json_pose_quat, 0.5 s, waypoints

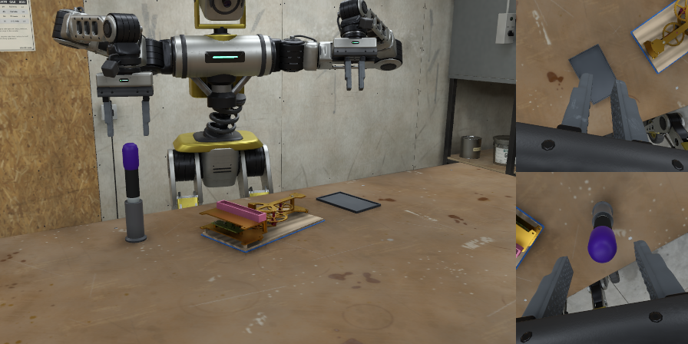R 540 -286 249, 3 -1 -100, -9 -100 0, 62. L 398 289 315, 41 -11 -90, -26 -97 0, 20. Base. Camera 1695 -275 450, -94 22 -25, 23 97 -1
{"right": {"position": [0.540, -0.286, 0.249], "rotation": [0.002, 0.999, -0.046, 0.013], "gripper": 0.062}, "left": {"position": [0.398, 0.289, 0.315], "rotation": [0.028, 0.967, -0.128, 0.217], "gripper": 0.020}, "base": [0.000, 0.000, 0.000]}

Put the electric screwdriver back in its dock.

{"right": {"position": [0.540, -0.284, 0.277], "rotation": [0.002, 0.999, -0.046, 0.011]}, "left": {"rotation": [0.031, 0.966, -0.136, 0.217]}}
